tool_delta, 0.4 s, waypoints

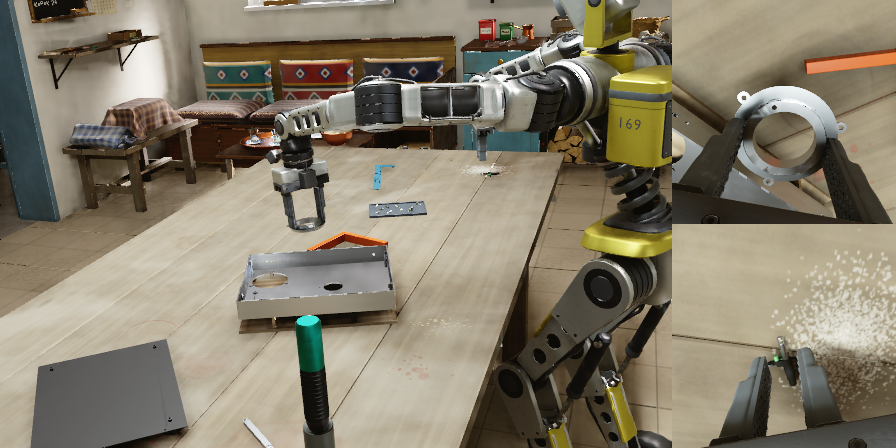R 382 584 2086, 0 100 0, 0 0 100, 22. L -103 536 1507, 6 100 -4, 87 -3 50, 60. Base. Camera 647, -3 34 94, 100 7 0

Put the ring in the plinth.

R500500500 L441406506497500450490 B500500500
